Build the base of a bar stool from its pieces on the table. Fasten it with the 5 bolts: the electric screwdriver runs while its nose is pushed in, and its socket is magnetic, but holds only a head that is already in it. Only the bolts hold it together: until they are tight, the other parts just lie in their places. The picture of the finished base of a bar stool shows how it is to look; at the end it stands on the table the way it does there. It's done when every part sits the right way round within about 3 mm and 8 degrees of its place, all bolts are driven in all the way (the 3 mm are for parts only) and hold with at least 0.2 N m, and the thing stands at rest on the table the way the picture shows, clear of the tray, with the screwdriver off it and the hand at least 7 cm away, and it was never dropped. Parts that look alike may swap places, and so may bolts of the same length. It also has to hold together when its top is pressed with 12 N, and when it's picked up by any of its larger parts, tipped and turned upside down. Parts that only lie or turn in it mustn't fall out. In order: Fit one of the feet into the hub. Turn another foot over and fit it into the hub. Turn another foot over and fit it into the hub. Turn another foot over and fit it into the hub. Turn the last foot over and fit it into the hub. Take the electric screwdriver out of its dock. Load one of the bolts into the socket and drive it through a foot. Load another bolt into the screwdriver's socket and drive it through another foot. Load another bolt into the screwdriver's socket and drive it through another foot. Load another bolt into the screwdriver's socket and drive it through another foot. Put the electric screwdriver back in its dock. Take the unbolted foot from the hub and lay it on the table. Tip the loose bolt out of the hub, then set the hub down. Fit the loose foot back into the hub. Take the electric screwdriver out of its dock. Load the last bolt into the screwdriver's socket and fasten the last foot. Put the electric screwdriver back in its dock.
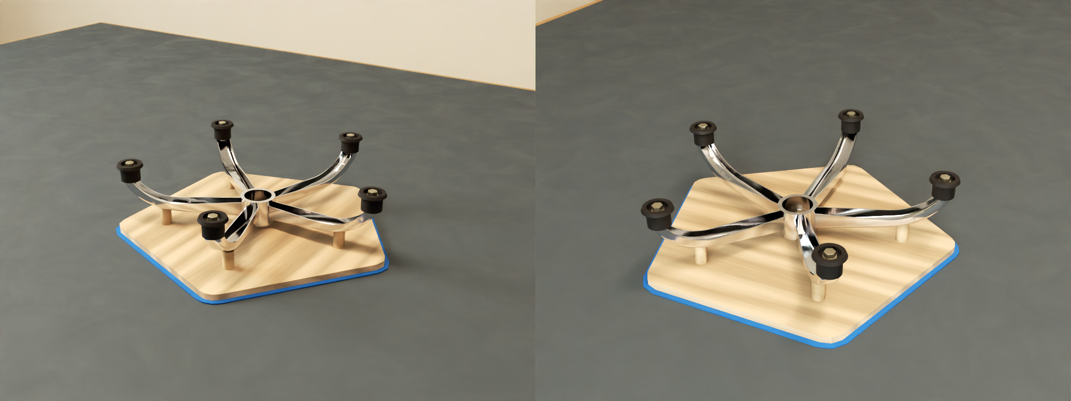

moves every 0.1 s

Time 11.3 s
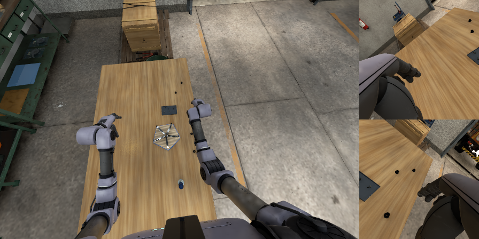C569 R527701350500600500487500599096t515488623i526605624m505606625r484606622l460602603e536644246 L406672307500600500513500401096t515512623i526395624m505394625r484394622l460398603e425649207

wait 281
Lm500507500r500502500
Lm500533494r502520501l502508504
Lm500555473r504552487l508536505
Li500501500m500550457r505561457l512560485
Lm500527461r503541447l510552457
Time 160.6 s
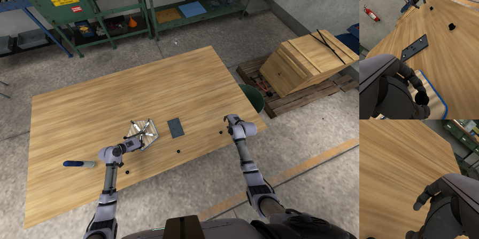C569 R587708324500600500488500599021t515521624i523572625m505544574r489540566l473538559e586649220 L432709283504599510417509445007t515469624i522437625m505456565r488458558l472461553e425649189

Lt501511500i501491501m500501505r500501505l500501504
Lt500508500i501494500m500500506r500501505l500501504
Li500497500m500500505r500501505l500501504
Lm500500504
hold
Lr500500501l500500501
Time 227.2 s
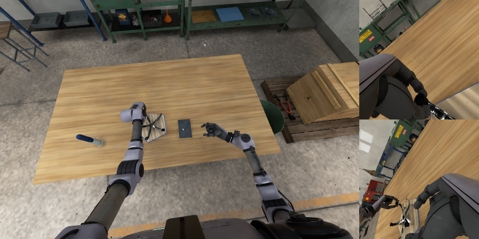C569 R544679301401500488489542590027t515518625i523575625m505544574r489540566l473538559e602643207 L438706347504600506496506400004t515469624i521442626m505456566r488458558l472461553e453640244

L500500500
hold
hold
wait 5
L500501499
L501503499
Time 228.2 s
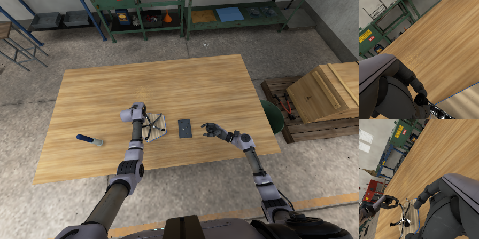C569 R544679301401500488489542590027t515518625i523575625m505544574r489540566l473538559e602643207 L438706347504600506496506400004t515469624i521442626m505456566r488458558l472461553e453640244

L501505499
L500505500t501494498i500506498
L500503500t501498499i500502499
L500501500t500501500i500499500
L500500500
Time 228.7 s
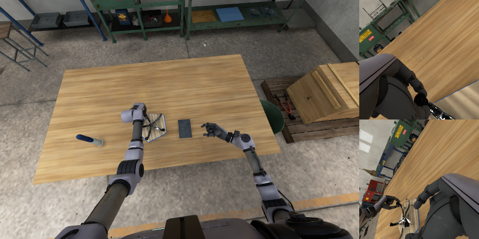C569 R544679301401500488489542590027t515518625i523575625m505544574r489540566l473538559e602643207 L438708347504600506496506400005t515470624i521442626m505456566r488458558l472461553e453640244

Lt500501500i500499500
Lt500501500i500499500
Lt500502500i500498500
Lt500506500i501493500m500500502r500501502l500501501
Lt500509500i501490500m500500505r500501504l500501504
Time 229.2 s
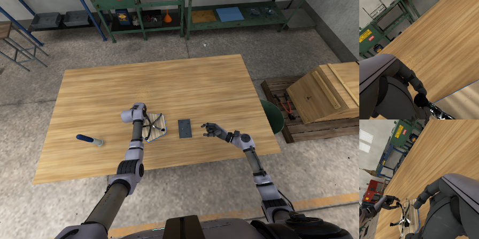C569 R544679301401500488489542590027t515518625i523575625m505544574r489540566l473538559e602643207 L438708347504600506496506400008t515472624i522439626m505456566r488458558l472461553e453640245

Lt500508500i501490500m500500506r500501505l500501505
Lm500500505r500501505l500501505
Lt500500501m500500503r500501504
Lm500500502
Lt500499500l500500501
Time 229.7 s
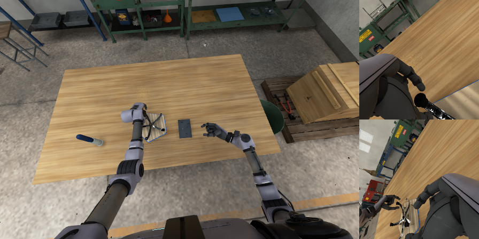C569 R544679301401500488489542590027t515518625i523575625m505544574r489540566l473538559e602643207 L438708347504600506496506400022t515479625i523428626m505456573r489460565l473462559e453640245

hold
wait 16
L500499500
L500497500
L499494499
L499488496
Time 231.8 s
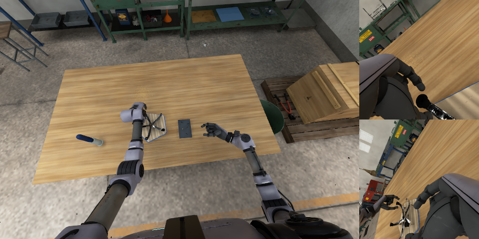C569 R544679301401500488489542590027t515518625i523575625m505544574r489540566l473538559e602643207 L438706347504600506496506400021t515479624i523428626m505456574r489460566l473462560e453640244

L496483490
L493482480
L488483470499500501500
L483483461
L480486457
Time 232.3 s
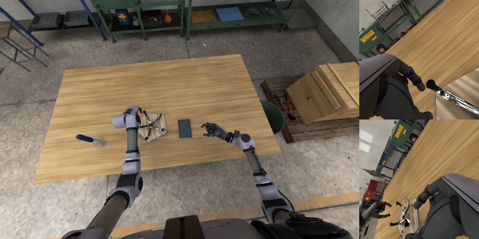C569 R544679301401500488489542590027t515518625i523575625m505544574r489540566l473538559e602643207 L433697335502600506496506400021t515479624i523428626m505456574r489460566l473462560e452646230

L480489454498501500500
L480493453
L480496452498500500500
L480500451
L480505453498500500500
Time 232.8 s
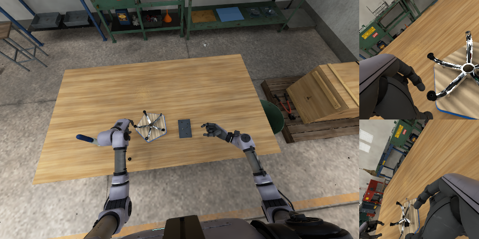C569 R544679301401500488489542590027t515518625i523575625m505544574r489540566l473538559e603643207 L422694307502600504496504400021t515479624i523428626m505456574r489460566l473462560e442651206

L479509453
L480514454499501501500
L481518453499501501500
L481520454498500500500
L482518458
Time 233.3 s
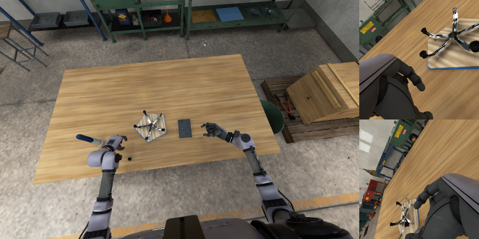C569 R544679301401500488489542590027t515518625i523575625m505544574r489540566l473538559e602643207 L411702283501600501495501400021t515479624i523428626m505456574r489460566l473462560e427646181

L484516463499500500500
L489514469
L494510481
L497506491
hold
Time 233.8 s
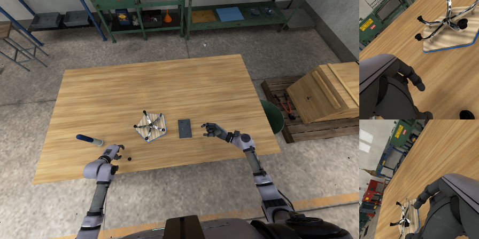C569 R544679301401500488489542590027t515518625i523575625m505544574r489540566l473538559e602643207 L407707271501600500495500400021t515479624i523428626m505456574r489460566l473462560e420640170

L500501499
L500500499
hold
hold
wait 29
L503501497500498501500
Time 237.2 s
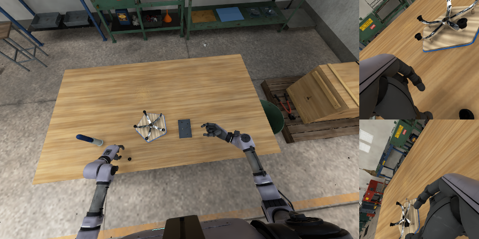C569 R544679301401500488489542590027t515518625i523575625m505544574r489540566l473538559e602643207 L407707271501600500495500400021t515479624i523428626m505456574r489460566l473462560e420639169

L507502492500495501500
L516505484500490500500
L521507478500485500500
L522510478500485500500
L518513483500488500500
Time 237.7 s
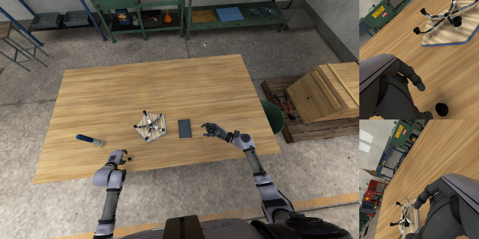C569 R544679301401500488489542590027t515518625i523575625m505544574r489540566l473538559e602643207 L415710263500600500514500401021t515479624i523428626m505456574r489460566l473462560e434641162

L509516491500493500500
L502517498500497500500
L500514501
L500509500
L500505499
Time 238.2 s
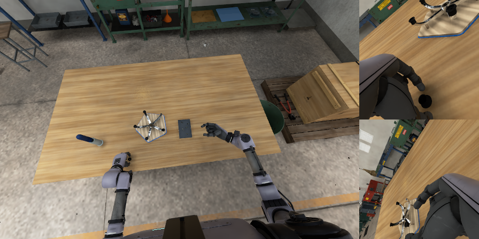C569 R544679301401500488489542590027t515518625i523575625m505544574r489540566l473538559e602643207 L417718260500600500521500402021t515479624i523428626m505456574r489460566l473462560e441643162

hold
hold
Lt500499500i500503500
Lt500495500i499506500
Li499506500
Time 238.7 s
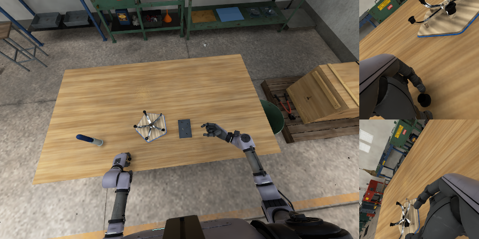C569 R544679301401500488489542590027t515518625i523575625m505544574r489540566l473538559e602643207 L417718260500600500521500402017t515476624i522432626m505456574r489460566l473462560e441643163

Lt500496500i499506500
Lt500496500i499507500
Lt500496500i500507500
Lt500496500i499507499
Lt500496500i499507499
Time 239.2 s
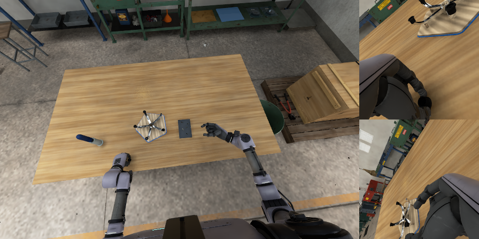C569 R544679301401500488489542590027t515518625i523575625m505544574r489540566l473538559e602643207 L417718260500600500521500402007t515471624i521442626m505456574r489460566l473462560e441643163

Lt500496500i500506500
Lt500497499i499504499
L500500500t501494498i500506497m500500497r500500497l500500497
Lt501493498
Lt501490498i499508497m500500497r500500497
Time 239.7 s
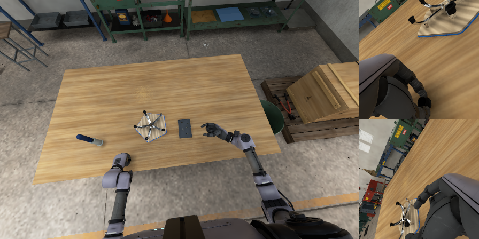C569 R544679301401500488489542590027t515518625i523575625m505544574r489540566l473538559e602643207 L417718260500600500521500402005t515470624i521443625m505456571r489460563l473462557e441643163

Lm500500497r500500497l500500498
Li499509498m500500497l500500498
Lt502492498m500500497r500499497l500500498
Lm500500497l500499498
hold
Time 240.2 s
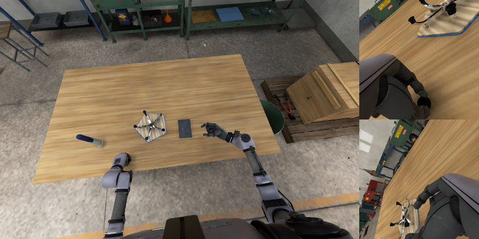C569 R544679301401500488489542590027t515518625i523575625m505544574r489540566l473538559e602643207 L417718260500600500521500402004t514469624i521444626m505456567r488459559l473462554e441643163

Lr500499499
Ll500499499
Lm500499499
R498500500 L500499500
R496500499 L500497501t503492499
R490500499 L502492501t503492498
R483501498 L504487502501501499500
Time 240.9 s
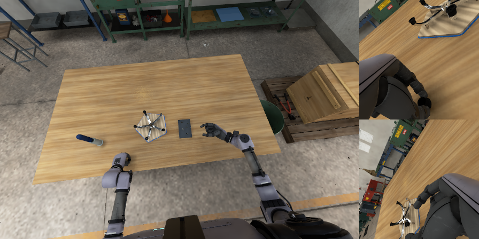C569 R542679301401500488489542590027t515518625i523575625m505544574r489540566l473538559e601644206 L418716261500600500521500402005t515470625i521444626m505455565r488458558l472461553e441643162

R475501497 L509484503503502496500
R470500496 L515482505505504493500
R469500497 L521483508507506489500
R473500497 L526486510508507487500
R478499498 L529488512509507486500
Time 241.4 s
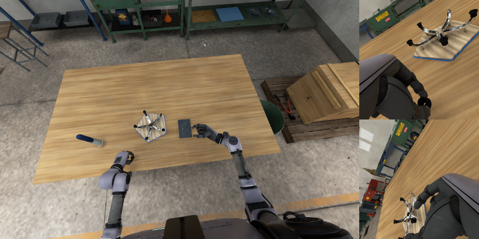C569 R527679299401500488489542590027t515518625i523575625m505544574r489540566l473538559e586649203 L427708264515598509514507401005t515470624i521444626m505455565r488458558l472461553e440641159

R483499498 L531489512509507485500
R485500498 L531488513510508484500
R486500499 L530487513510508485500
R486500498 L530488513510508485500
R488500498 L532489512510508485500
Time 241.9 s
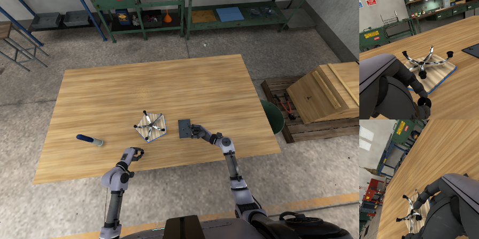C569 R519679298401500488489542590027t515518625i523575625m505544574r489540566l473538559e576651202 L444701271541589522504522402005t515470624i521444626m505455565r488458558l472461553e439642161

R488501498 L532489512510508484500
R489501499 L530490513509508485500
R492500499 L529490514509508485500
R496500500 L529489515509508485500
L530489514510508484500
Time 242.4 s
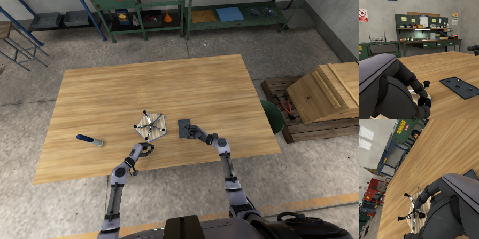C569 R514680298401500488489542590027t515518625i523575625m505544574r489540566l473538559e571651201 L462695278566570528498538408005t515469624i521444626m505455565r488458558l472461553e438644167

R500500500 L530490514510508485500
L531490515510508485500
L531490516509508485500
R500500500 L531490516509508485500
L532489517510508485500
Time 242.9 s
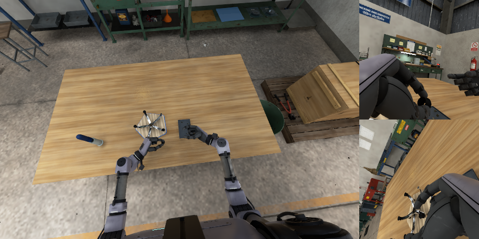C569 R514680298401500488489542590027t515518625i523575625m505544574r489540566l473538559e570651201 L479688286585545527498554416005t515469624i521444626m505455565r488458558l472461553e442649180

L532489517510508485500
L531490516509508485500i499509496
L531490515509508486500
L531491514509508486500i499509497
L531492513509507486500
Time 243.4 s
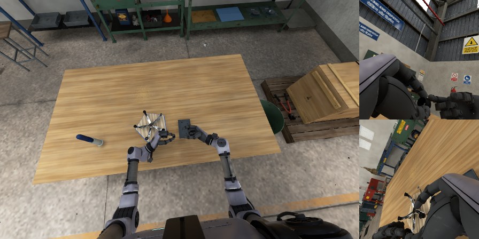C569 R514680298401500488489542590027t515518625i523575625m505544574r489540566l473538559e570651201 L496682294597516520504568427005t515470624i521444626m505455565r488458558l472461553e451652199

L531492513508507487500
L528493510506506491500
L524495506504504495500
L517498503502502497500
L510499501
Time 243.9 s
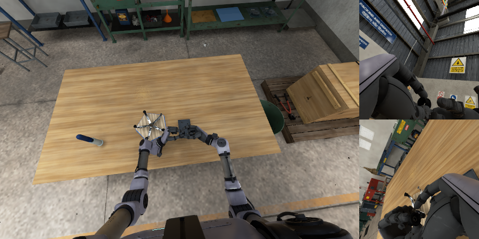C569 R514680297401500488489542590027t515518625i523575625m505544574r489540566l473538559e570651201 L510678298599499513509574434005t515470624i521444626m505455565r488458558l472461553e459651214

L504500501
hold
hold
hold
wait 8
Rt501504500i500498500
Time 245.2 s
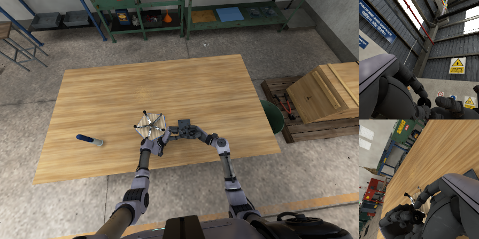C569 R514680298401500488489542590026t515518625i523575625m505544574r489540566l473538559e570651201 L511678298599499512509574434005t515470624i521444626m505455565r488458558l472461553e459651215

R500500501t501507500i500495500
R501501502t500506500
Rt500505500i500495500
Rt500504500i500495500
Rt500504500i500495500
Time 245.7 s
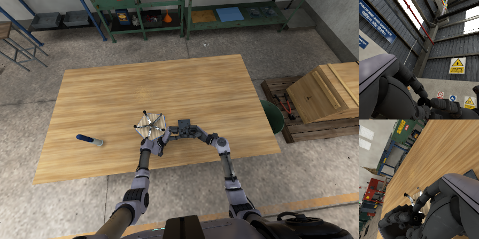C569 R514680298401500488489542590014t515526625i522567626m505544574r489540566l473538559e571651201 L511678298599499512509574434005t515470624i521444626m505455565r488458558l472461553e459651215

Rt500505500i500495500
Rt500505500i500495500
Rt500505500i500495500
Rt500505500i500495500
Rt500505500i500495500
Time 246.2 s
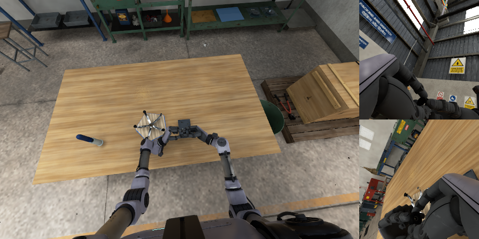C569 R514680298401500488489542590006t515531625i522561626m505544574r489540566l473538559e571651201 L511678298599499512509574434004t515470624i521444626m505455565r488458558l472461553e459651215

Rt500503499i500497499
Rt501507497i500493497m500500498r500500498l500500499
Rm500500497r500500497l500500497 Lt502492499
Rt501508498i500492498m500500497
Rm500500497r500500497
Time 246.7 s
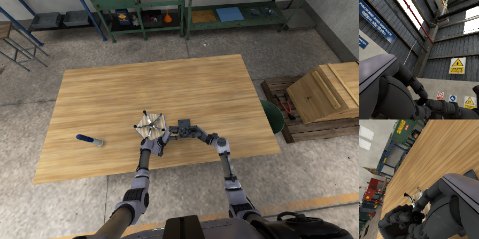C569 R514680298401500488489542590004t515533624i522560626m505544571r489540563l473538556e571651201 L511678298599499512509574434005t515470625i521444626m505455565r488458558l472461553e459651215

Rm500500497r500500497l500500498
Rm500500497l500500498
Rm500500497r500501498
Rm500500497r500501498l500501498
Lt501496499i499504498
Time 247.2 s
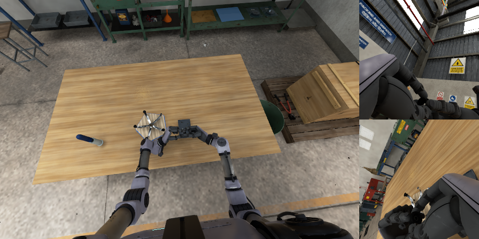C569 R514680298401500488489542590004t515533624i522560626m505544566r488541559l473538553e571651201 L511678298599499512509574434005t515470625i521444626m505455565r488458558l472461553e459651215

Rr500501499 L500499499t500501500i500501500
Rl500501500 Li500499500
Rl500501500
Lt500501500i500499500
Li500499500
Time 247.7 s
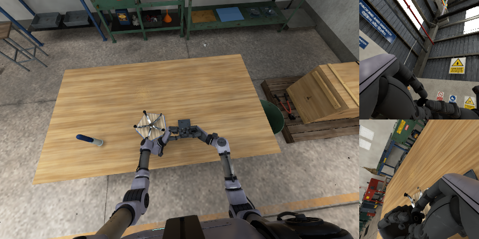C569 R514680298401500488489542590004t514533624i522560626m505544565r488542558l472539553e571651201 L511678298599499512509574434008t514472625i521443626m505455565r488458558l472461553e459651214

Lt501505500i501495500
Lt501506499i501490499m500501504r500501504l500501503
Lt500508499i501488499m500501507r500501505l500501504
Lt500506500i501490500m500501507r500501505l500501505
Rt502508498 Lt500503500m500500505r500501504l500501504
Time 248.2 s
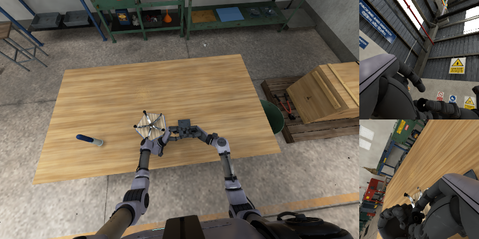C569 R514680298401500488489542590004t514533624i522560626m505544565r488542558l472539553e571651201 L511678298599499512509574434022t515481625i523430626m505457572r489460564l473462558e459651214

Lt501500500i500498500
Lt500498500
Lr500500501
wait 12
Rt503507498
hold
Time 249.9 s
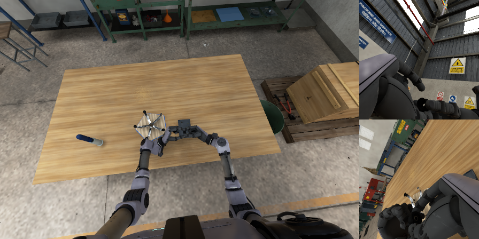C569 R514680298401500488489542590004t515533624i522560626m505544565r488542558l472539553e571651201 L511678298599499512509574434021t515479625i523429626m505456574r489460566l473462559e459651214

hold
hold
R501500500t501507498 L498501500
R505500501 L495501500
R510501502502498498500 L490500499
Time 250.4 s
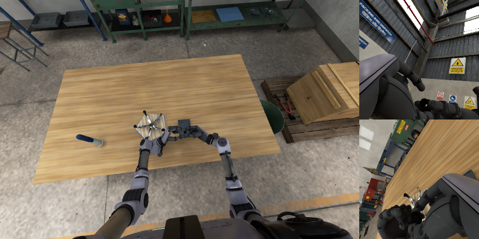C569 R516680298401501488489542590004t515533624i522560626m505544565r488542558l472539553e572651201 L509678298599499512509574434021t515479625i523429626m505456574r489460566l473462559e459651214

R514502504504496496500 L485499498
R516502505506494494500i499492497 L480497497498500500500
R517503506508493493500 L476494498496501499500
R517503507510491491500 L472490498493502499500
R516502508511490490500 L470486500492502498500
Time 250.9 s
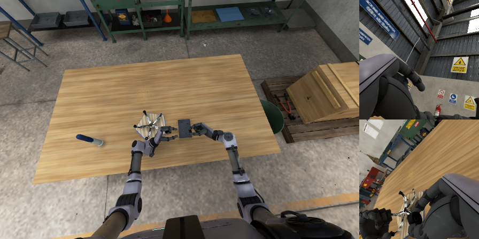C569 R524682301404516476482531593004t515532624i522559625m505544565r488542558l472539553e581651208 L497675297599499510508569428021t515479625i523429626m505456574r489460566l473462559e452652210

R515502509512490489500 L467485499491502498500
R516503508512490489500 L467485498490503498500
R516503507511490490500 L468485498490503498500
R517503506511490490500 L467484500490502498500
R517503506511490490500 L467484501491502498500
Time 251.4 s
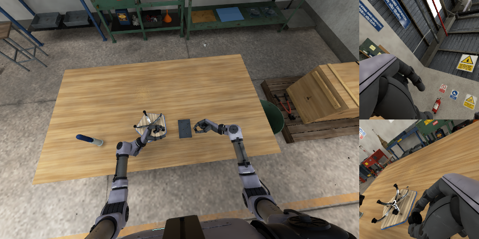C569 R533684304415540465469515594004t515532624i522559625m505544565r488542558l472539553e587649217 L479667296600498506506555417021t515479625i523429626m505456574r489460566l473462559e439651202

R516504506511490490500 L467484501491503498500
R516503507511490490500 L468485500490503498500
R516502507511490489500 L468485499490503498500
R516503507511490489500 L466484497490502498500
R515504506511490490500 L466484498491502498500
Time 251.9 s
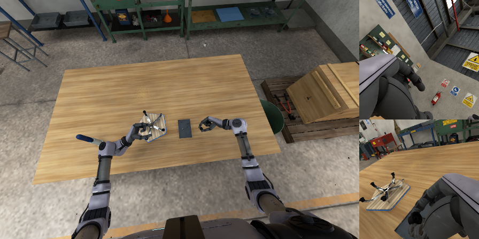C569 R542687308432562461454504589004t515532624i522559625m505544565r488542558l472539553e591647224 L462658296600495502503539408021t515479625i523429626m505456574r489460566l473462559e423647198

R515504506512490490500 L466485500490503498500
R515504506512490489500 L467484502490503498500
R514504506511490490500 L468483502490502498500
R514504505511490490500 L467483501490502498500
R515504505511490490500 L467484501491503498500
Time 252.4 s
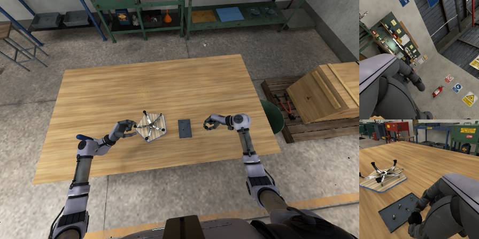C569 R551690311452581466438496578004t515532624i522559625m505544565r488542558l472539553e592646228 L444649296600492498499521402021t515479625i523429626m505456574r489460566l473462559e407638197

R514503505511490489500 L469485501491503498500
R515504506511491489500 L474487499492502499500
R515504505511490490500 L480490498494502499500
R516505504511490490500 L487493498496501499500
R516505505512490489500t501507499 L493496499
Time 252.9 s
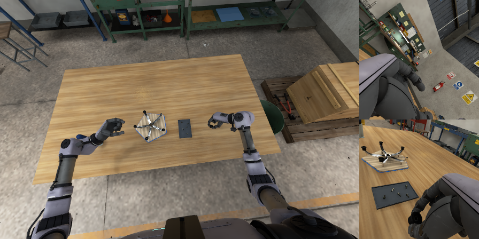C569 R560692314474594477424494565004t515532624i522559625m505544565r488542558l472539553e593646230 L433644296599490495496510401021t515479625i523429626m505456574r489460566l473462559e396630197

R515506504512490489500
R516506504511490489500
R516505505511490490500t501508498i499493498
R515504505510491490500
R513504504509492491500
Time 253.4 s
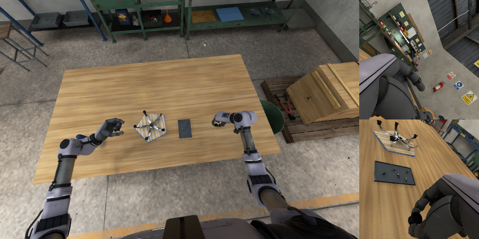C569 R569695317495600494413498550004t514533625i522559626m505544565r488542558l472539553e593646230 L433644295599490495496510401021t515479625i523429626m505456574r489460566l473462559e396630197

R509503503507494494500
R506502501505496496500t502507498
hold
R501501500501499499500
hold
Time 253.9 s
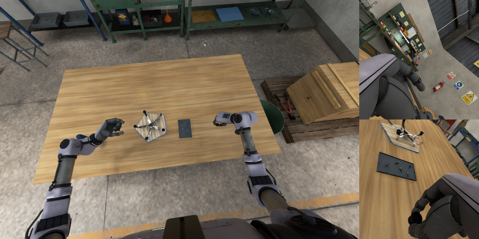C569 R571696318500600500411500545004t515533625i522560626m505544565r488542558l472539553e593646229 L433644295599490495496510401021t515479625i523429626m505456574r489460566l473462559e396630197

hold
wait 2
B502504503
B507514508
B514525515
R495500501 B520536522
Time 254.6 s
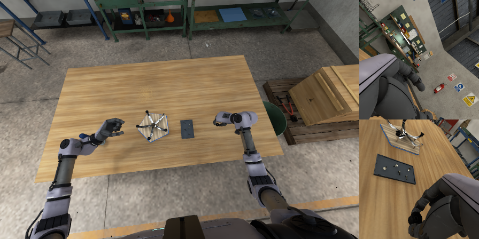C568 R564695318500600500410500544004t515533625i522560626m505544565r488542558l472539553e586645230 L425643294599490496497510401021t515479625i523429626m505456574r489460566l473462559e389629196

B524545528
B526552531
L499500500 B529557534
B529558535
B529558535
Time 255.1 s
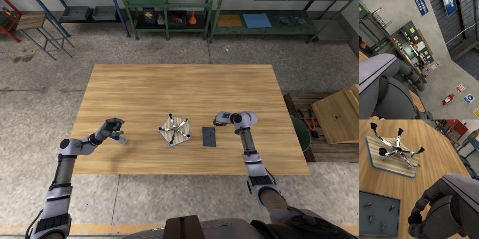C569 R565696316500600500411500545004t515533625i522560626m505544565r488542558l472539553e584646229 L427644294599490495496510401021t515479625i523429626m505456574r489460566l473462559e387630195

B528556534
B525549530
B521541525
B517531520
B511521513
